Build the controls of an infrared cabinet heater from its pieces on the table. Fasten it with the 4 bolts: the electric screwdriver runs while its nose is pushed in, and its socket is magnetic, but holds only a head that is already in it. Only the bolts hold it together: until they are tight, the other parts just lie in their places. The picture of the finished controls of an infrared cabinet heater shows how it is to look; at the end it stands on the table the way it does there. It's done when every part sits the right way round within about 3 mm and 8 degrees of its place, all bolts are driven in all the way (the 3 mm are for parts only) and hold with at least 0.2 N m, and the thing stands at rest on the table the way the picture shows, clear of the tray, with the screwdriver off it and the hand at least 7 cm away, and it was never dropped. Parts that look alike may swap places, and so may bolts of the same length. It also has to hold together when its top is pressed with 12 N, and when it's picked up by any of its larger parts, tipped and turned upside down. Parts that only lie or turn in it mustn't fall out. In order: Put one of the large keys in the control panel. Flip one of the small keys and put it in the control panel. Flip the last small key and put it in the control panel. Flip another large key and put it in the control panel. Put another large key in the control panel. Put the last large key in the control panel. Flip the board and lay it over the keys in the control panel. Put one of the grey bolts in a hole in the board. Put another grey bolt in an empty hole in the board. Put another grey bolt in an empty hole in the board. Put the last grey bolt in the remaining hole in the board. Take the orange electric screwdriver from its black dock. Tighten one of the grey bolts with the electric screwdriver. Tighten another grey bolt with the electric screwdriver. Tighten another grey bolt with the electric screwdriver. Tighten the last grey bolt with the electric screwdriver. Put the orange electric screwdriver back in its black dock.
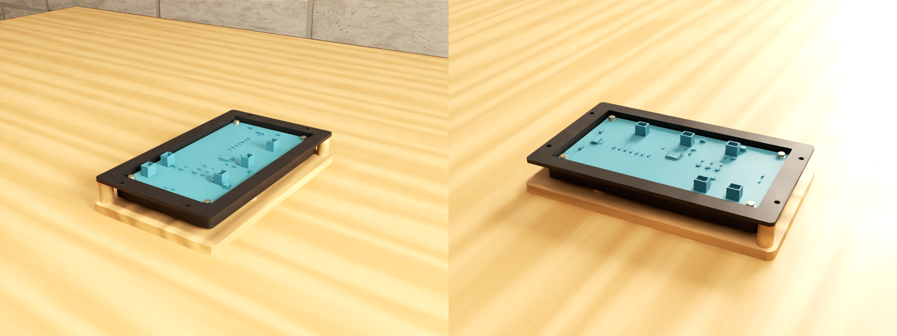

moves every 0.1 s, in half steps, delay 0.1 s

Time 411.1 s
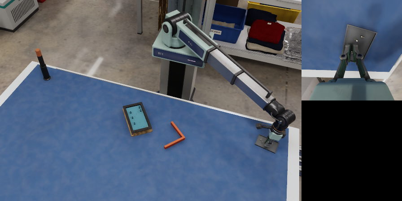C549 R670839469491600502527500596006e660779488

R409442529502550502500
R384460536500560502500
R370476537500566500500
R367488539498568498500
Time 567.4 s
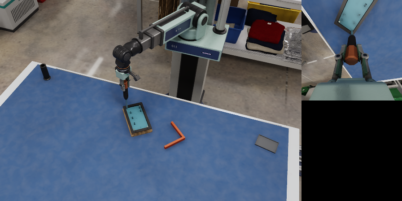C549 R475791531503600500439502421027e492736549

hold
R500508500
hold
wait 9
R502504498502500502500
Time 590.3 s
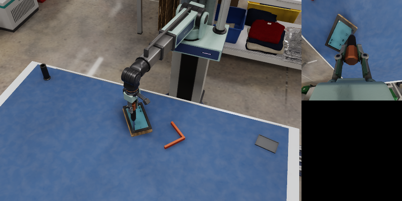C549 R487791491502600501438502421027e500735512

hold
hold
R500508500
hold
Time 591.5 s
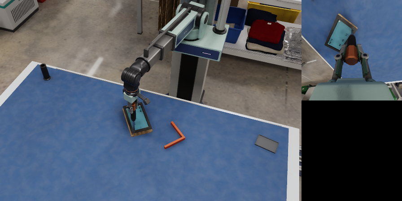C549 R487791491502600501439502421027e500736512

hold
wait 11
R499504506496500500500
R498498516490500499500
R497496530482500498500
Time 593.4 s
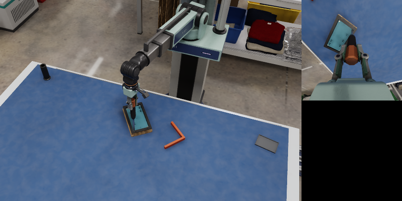C549 R486791498503599488438493422027e499735525

R495514552468502499500
R493516552468502497500
R493518552468500497500
R493510548472500497500
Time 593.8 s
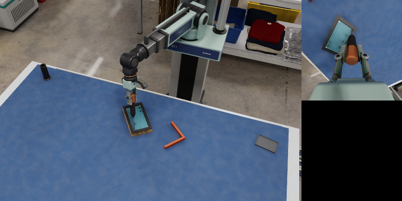C549 R485792507505595469438479425027e499739544

R496492538482500500500
R504470537500502500500
R517450546520502502500
R529446567538502504500
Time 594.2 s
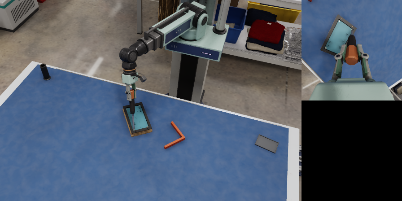C549 R484793513506591458437471428027e500741556

R541454589550502505500
R542468599554500505500
R540484597552500505500
R531500575540498504500
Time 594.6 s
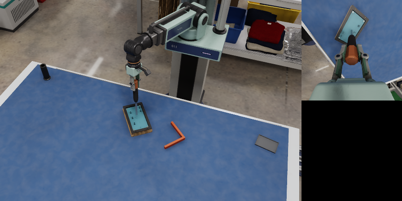C549 R490784527503598482437488423027e506731556

R519514546524498502500
R508520523512498501500
hold
hold
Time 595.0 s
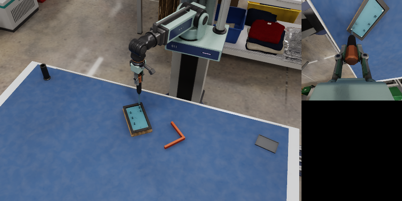C549 R494786536502600500438501421027e510732556

hold
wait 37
R502502496
R503506492
R503508492
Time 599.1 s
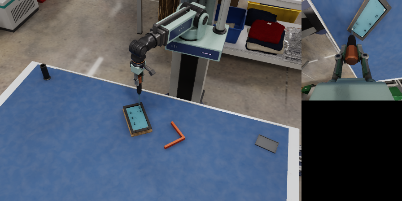C549 R494787536502600501438502421027e511732556

R502510496
R500510500
R500508500
R500508500
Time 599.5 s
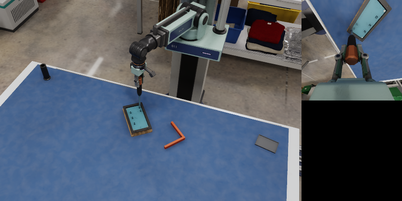C549 R494789535502600501438501421027e511734555

R500510500
R500508500
hold
hold
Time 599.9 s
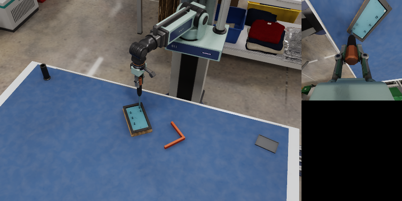C549 R495790535502600501438501421027e511735555

hold
R500504500
R500506500
hold
hold
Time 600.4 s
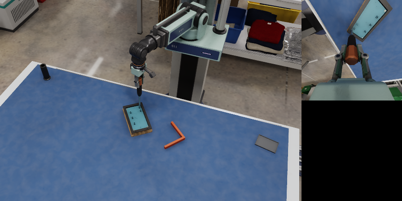C549 R495790536501600501438502421027e511735555

R500506500
hold
hold
hold
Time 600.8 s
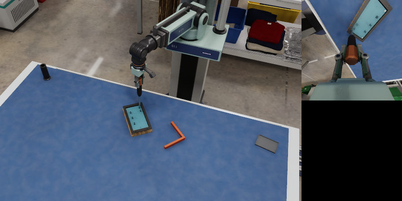C549 R495790536501600501438501421027e511735555

R500506500
hold
hold
R500506500
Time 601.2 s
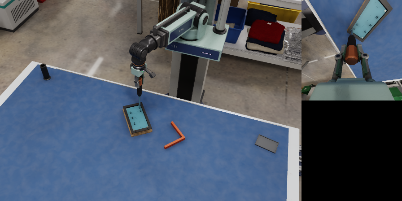C549 R495790536501600501438501421027e511735555

hold
R500506500
hold
R500508500
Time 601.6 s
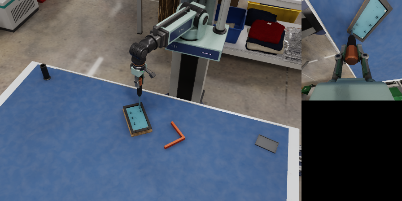C549 R495790536501600501438501421027e511735555

hold
R500506500
hold
R500506500
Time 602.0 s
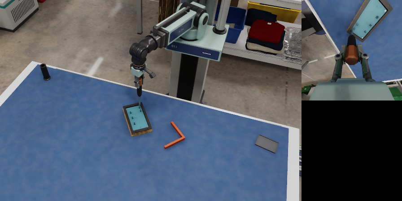C549 R495791536501600501438501421027e511736555

hold
hold
hold
R500508500
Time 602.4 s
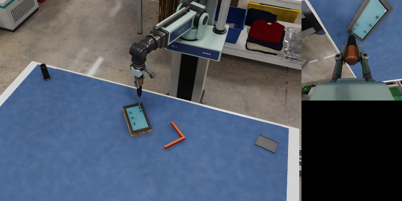C549 R495791536501600501438501421027e511736555

hold
R500506500
hold
R500506500
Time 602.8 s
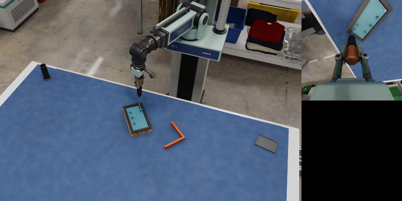C549 R495791536501600501438501421027e511736555

hold
hold
R500508500
hold
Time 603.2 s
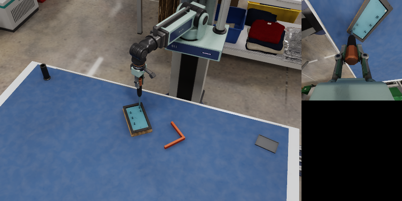C549 R495791536501600501438501421027e511736555

hold
hold
hold
hold
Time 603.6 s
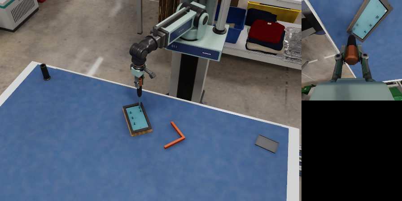C549 R495791536501600501438501421027e511736555

hold
hold
hold
R500506500500502500500
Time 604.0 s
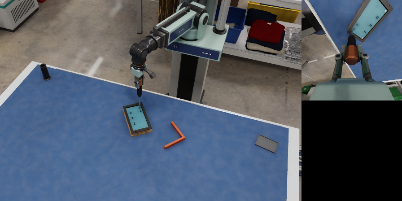C549 R495791536501600501439501421027e511736555

hold
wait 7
R496504500500500498500
R488498503499500492500
R475496506498500484500
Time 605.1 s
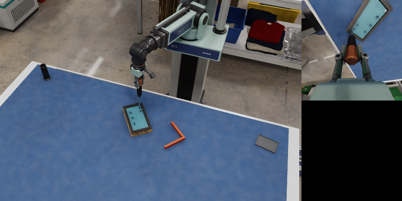C549 R494791536502600501438502421027e511736555

R461500508496500478500
R451504507497500472500
R445506506497500468500
R441508506497500468500
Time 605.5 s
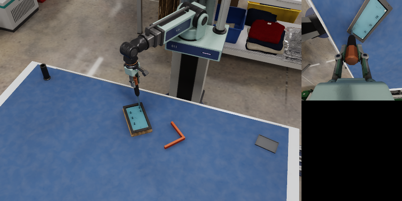C549 R488791537515599498439508421027e500736556

R443512506497500468500
R445514504497500468500
R447518505497500468500
R451514505499500472500
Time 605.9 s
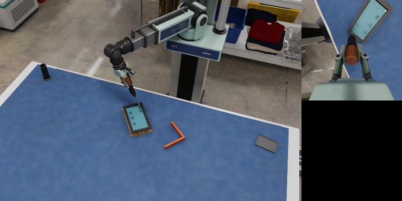C549 R478793538535594496441519421027e482739556

R459498504498500480500
R463476506
R452450515500500502500
R435440528501500510500
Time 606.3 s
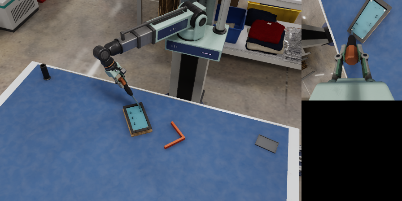C549 R472793538545589495444524421027e468742556

R411448541501500514500
R398462552501500512500
R390470557501500512500
R387472559503498510500
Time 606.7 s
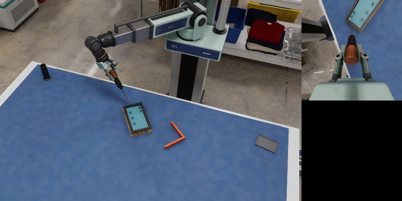C549 R457784545538592495442520421027e459733560

R385472561503498512500
R383472561503498512500
R383474563501500512500
R383474561501500512500
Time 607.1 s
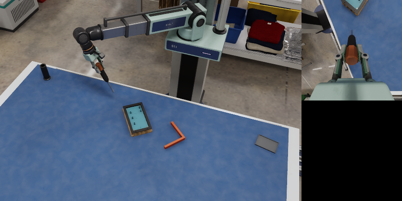C549 R438779556532595497442517421027e445728568

R383474559501500512500
R384474557501500512500
R386476555501500512500
R386478555501500510500
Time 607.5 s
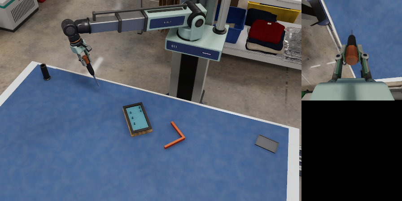C549 R418775566525597497440513421027e430724576

R386480557503500512500
R386478557503500512500
R390476557503500512500
R390472555501500512500
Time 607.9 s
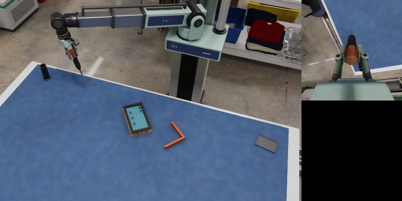C549 R399772575519598498440510421027e415720583

R388472555501500512500
R386472555501500512500
R382474554503502512500
R380474554503502512500
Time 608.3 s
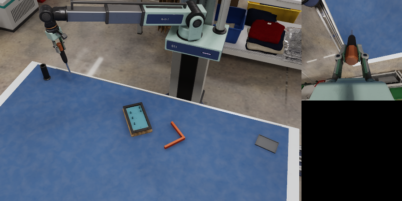C549 R380768584512599498439506421027e400715590

R382476554501500512500
R384478557501500510500
R385484559501500510500
R388488557501500508500
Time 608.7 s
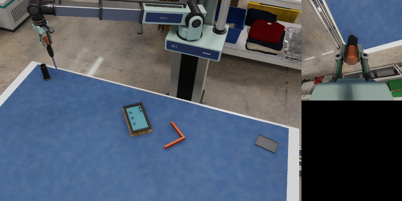C549 R360764594506600499438503421027e385711598

R396494550501502506500
R412498539
R437502528
R460504518
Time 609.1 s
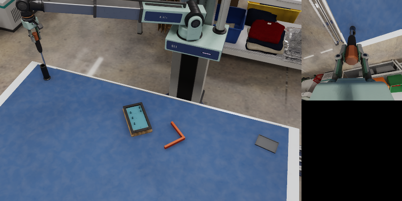C549 R343763602503600500438501422027e369710605

hold
hold
R500498502
hold
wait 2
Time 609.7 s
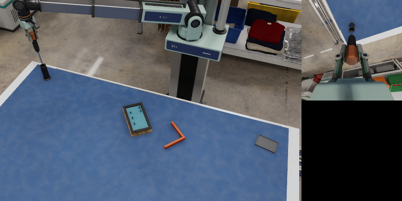C549 R340764604502600500438501422027e364711607

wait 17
R500500500
R500514500
R500528500500498502500
R500538502
R500540502
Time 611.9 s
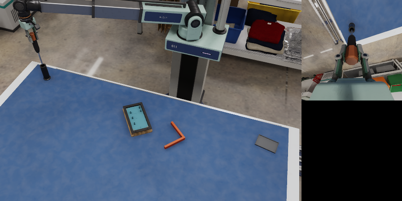C549 R340766604502600500438501422027e364713607

R500540502
R502542502498500502500
R502542500
R502542500
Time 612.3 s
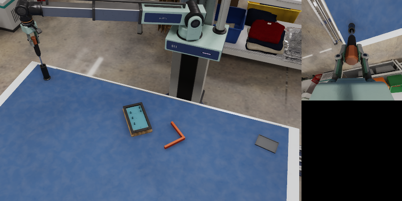C549 R340773604502600500438501421027e365719608

R500542500
R500542502
R500542502
R502540502
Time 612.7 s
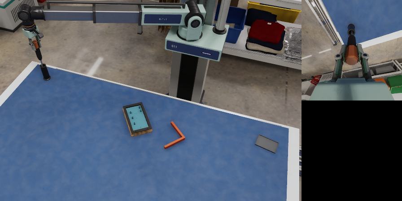C549 R340780604501600499438499421027e365726608

R502542500
R502542500
R500536500
R500530500
